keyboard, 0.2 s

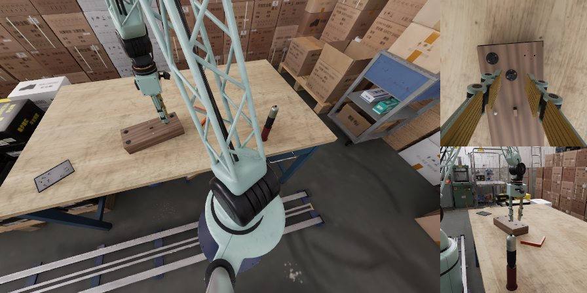R -300 552 585, 0 100 -3, 28 -3 -96, 46. Base. Camera 668, 0 82 57, 100 0 0

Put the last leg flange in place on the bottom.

> f2 i1 e1 j1
